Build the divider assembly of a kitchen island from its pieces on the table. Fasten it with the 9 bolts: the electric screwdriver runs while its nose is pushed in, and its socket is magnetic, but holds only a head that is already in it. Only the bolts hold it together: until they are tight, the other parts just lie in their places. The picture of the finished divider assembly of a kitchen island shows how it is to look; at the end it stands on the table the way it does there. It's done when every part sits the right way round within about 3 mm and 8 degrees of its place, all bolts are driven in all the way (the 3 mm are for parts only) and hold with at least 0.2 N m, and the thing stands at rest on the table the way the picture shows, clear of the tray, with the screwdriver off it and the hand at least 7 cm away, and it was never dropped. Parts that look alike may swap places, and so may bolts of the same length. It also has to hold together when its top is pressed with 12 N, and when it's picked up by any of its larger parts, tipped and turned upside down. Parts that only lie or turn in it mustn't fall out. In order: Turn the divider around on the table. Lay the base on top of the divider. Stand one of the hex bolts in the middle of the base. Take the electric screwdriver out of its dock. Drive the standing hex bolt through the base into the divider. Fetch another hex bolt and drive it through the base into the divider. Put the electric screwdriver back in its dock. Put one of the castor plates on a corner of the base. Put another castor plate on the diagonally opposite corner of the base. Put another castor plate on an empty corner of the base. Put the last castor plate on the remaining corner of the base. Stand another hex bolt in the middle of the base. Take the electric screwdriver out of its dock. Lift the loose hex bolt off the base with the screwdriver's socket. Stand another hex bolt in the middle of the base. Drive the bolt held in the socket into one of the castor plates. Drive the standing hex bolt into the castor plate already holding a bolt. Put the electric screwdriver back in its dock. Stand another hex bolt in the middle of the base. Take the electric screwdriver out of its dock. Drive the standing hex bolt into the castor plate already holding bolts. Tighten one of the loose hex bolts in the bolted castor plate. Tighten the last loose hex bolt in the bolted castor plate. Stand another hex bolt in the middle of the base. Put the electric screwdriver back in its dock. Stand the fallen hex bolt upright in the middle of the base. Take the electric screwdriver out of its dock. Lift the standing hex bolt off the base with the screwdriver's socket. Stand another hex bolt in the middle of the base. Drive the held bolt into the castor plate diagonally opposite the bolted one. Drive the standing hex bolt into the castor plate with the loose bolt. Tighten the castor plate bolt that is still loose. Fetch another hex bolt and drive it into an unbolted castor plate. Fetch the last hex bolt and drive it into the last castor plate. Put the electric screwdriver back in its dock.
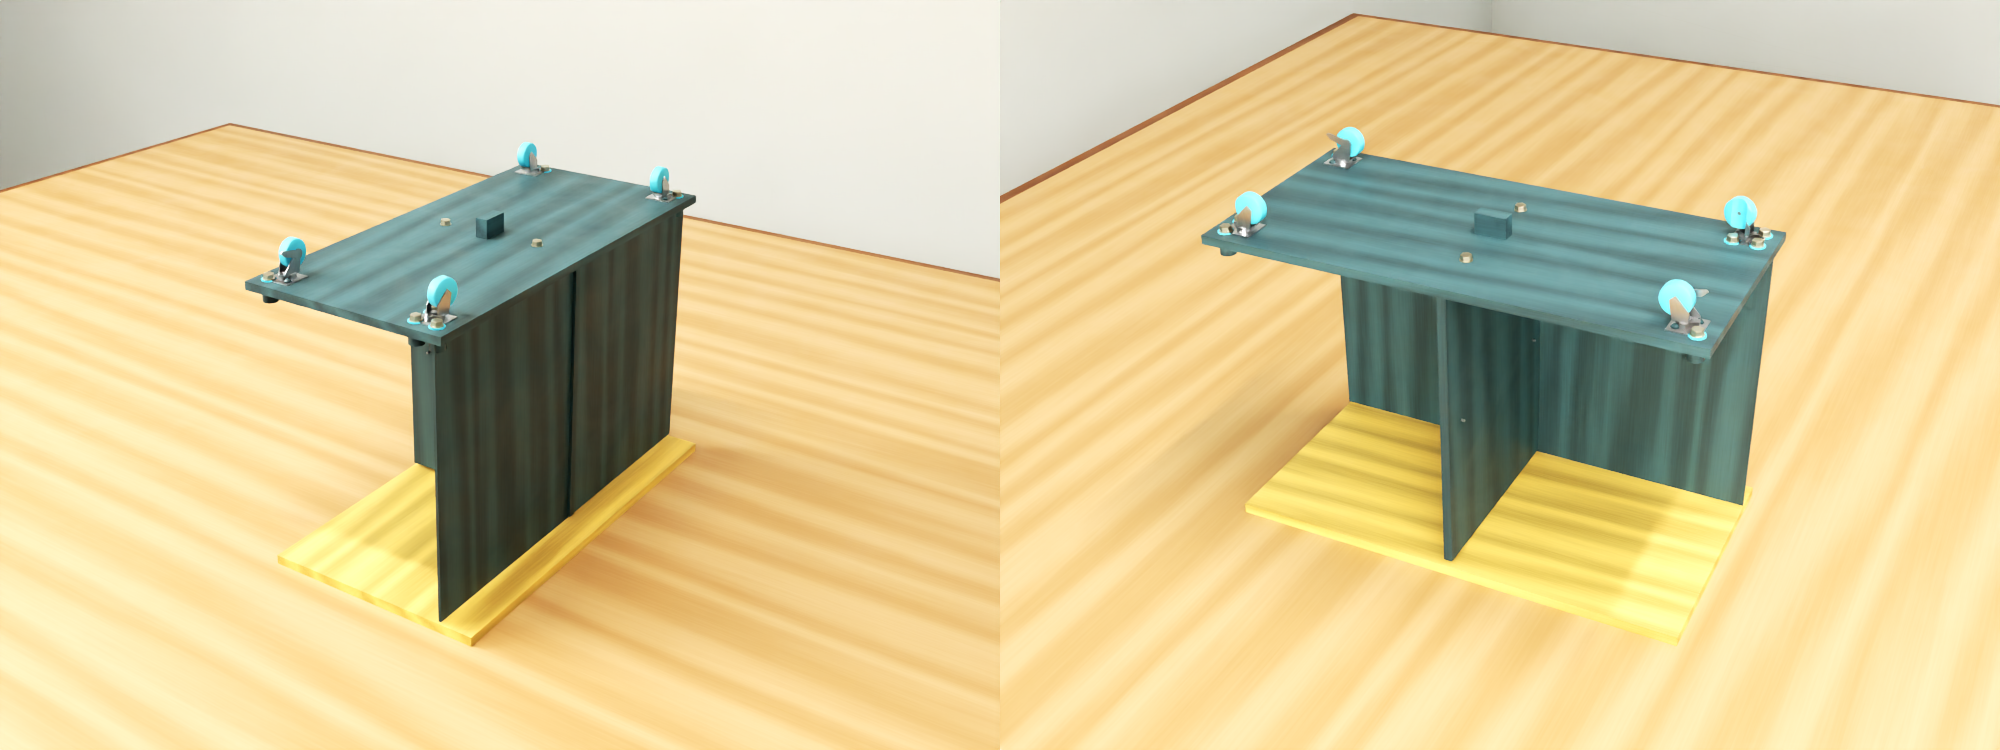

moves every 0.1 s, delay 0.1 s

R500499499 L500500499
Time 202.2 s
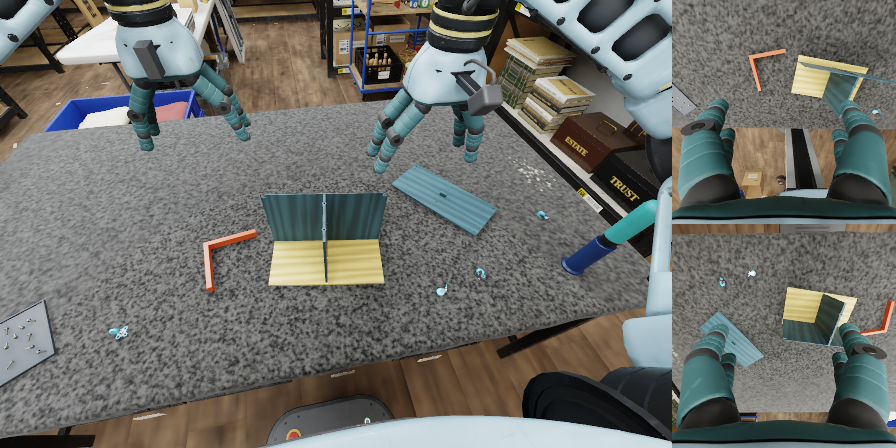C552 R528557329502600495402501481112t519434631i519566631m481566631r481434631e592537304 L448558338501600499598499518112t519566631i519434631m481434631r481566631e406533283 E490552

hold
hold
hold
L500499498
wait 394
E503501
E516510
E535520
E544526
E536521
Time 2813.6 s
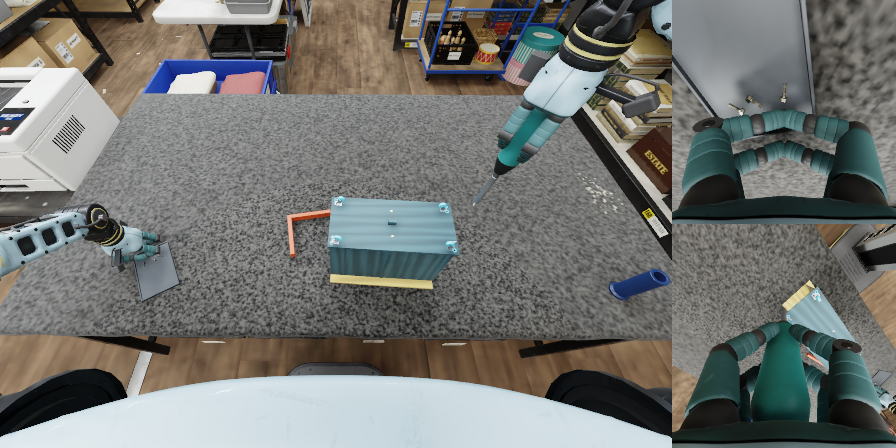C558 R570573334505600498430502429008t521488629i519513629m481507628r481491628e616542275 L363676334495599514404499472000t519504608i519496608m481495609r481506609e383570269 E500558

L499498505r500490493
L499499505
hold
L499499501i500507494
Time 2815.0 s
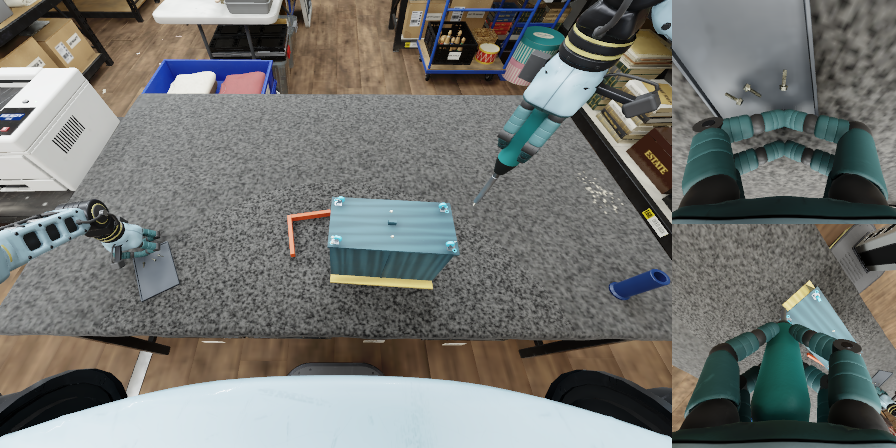C558 R570573334505600498430502429008t521488629i519513629m481507628r481491628e616542275 L362675337495599514404499473000t519505608i519495608m481495609r481506609e385571271 E500558

Li500494501
hold
Lt500501500
hold
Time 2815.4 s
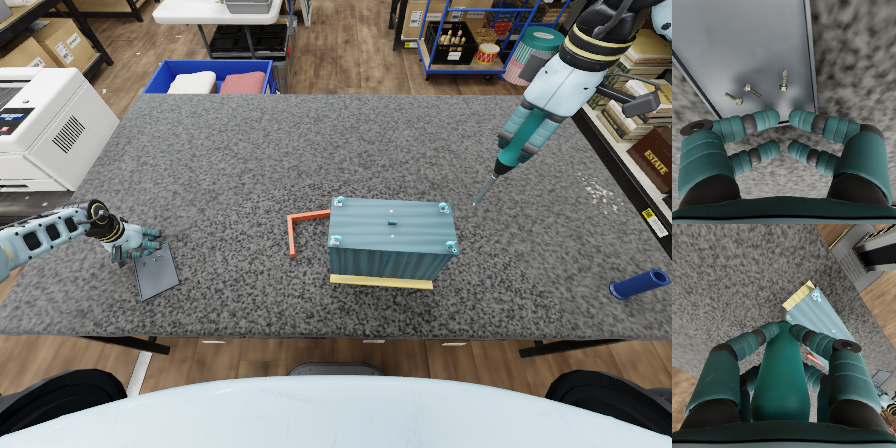C558 R570573334505600498430502429008t521488629i519513629m481507628r481491628e616542275 L362675337495599514404499473007t519512609i519488609m481488609r481512609e385571271 E500558

L500497499
L500495498
L500491498
L500488498
L500489498
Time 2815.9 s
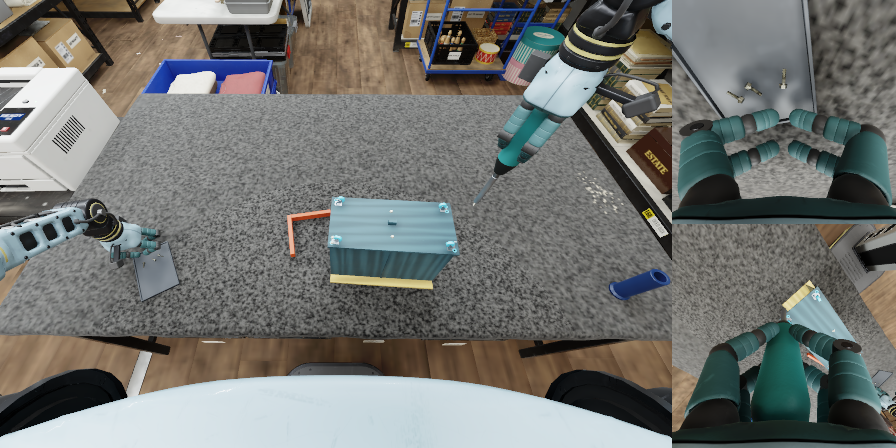C558 R570573334505600498430502429008t521488629i519513629m481507628r481491628e616542275 L362674336495599514404499473008t519512609i519488609m481488609r481512609e384571271 E500558

hold
hold
hold
hold
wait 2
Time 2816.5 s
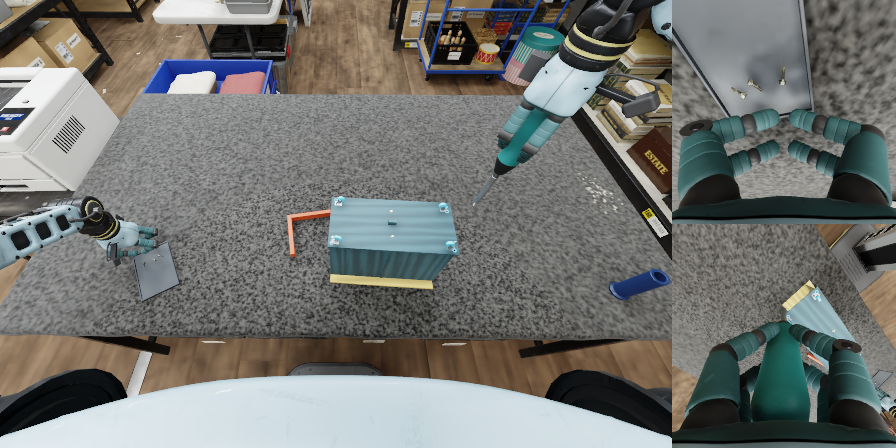C558 R570573334505600498430502429008t521488629i519513629m481507628r481491628e616542275 L362672336495599514404499473008t519512609i519488609m481488609r481512609e383569269 E500558

hold
L500499500501500501500
L499501504
L498502507502500501500
L499502507
L499501504
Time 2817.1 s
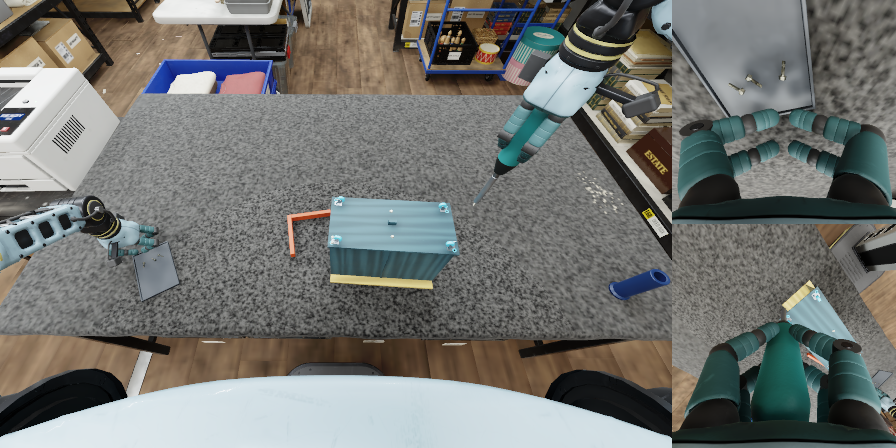C558 R570573334505600498430502429008t521488629i519513629m481507628r481491628e616542275 L362672338495599515404499472008t519512609i519488609m481488609r481512609e383569270 E500558

hold
hold
hold
hold
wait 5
